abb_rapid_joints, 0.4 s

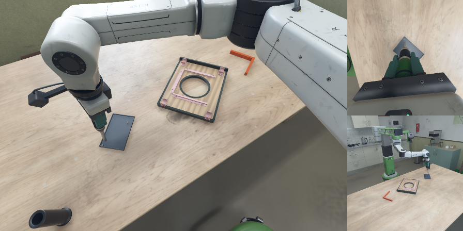R joints 26 84 -93 92 -96 74 -35, 801 233 177, 9 21 -97, 97 18 13, 31. Torso joints 417. Base. Head -31 59. Camera 500 160 562, 44 -27 -86, -52 -85 0
MoveAbsJ [25.8,83.7,-93.0,92.3,-96.3,73.8,-34.7], vmax, fine, tool0;
g_MoveTo 30.9;
Set_torso [416.6];
Set_base [0.0,0.0,0.0];
Set_head [-31.3,59.2];

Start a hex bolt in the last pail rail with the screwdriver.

MoveAbsJ [55.7,69.8,-102.6,109.2,-100.9,42.6,-52.1], vmax, fine, tool0;
g_MoveTo 0.1;
Set_torso [414.8];
